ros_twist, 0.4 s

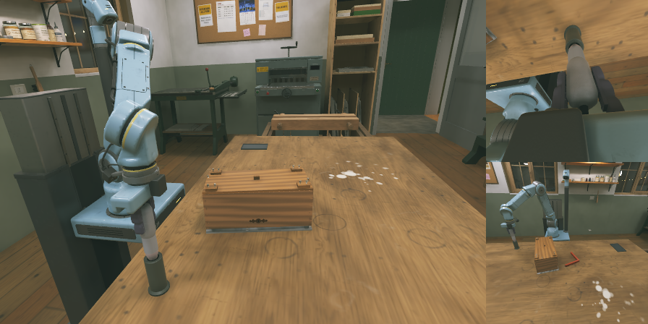R 359 -337 177, -1 0 -100, 0 -100 0, 34. Base. Camera 664 -782 479, -20 91 -35, 98 20 -5

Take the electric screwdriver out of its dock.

twist: {linear: {x: 0.000, y: 0.000, z: 0.116}, angular: {x: 0.00, y: 0.00, z: 0.00}}
gripper: {position: 0.000}
cmd_vel: {linear: {x: 0.000, y: 0.000}, angular: {z: 0.000}}
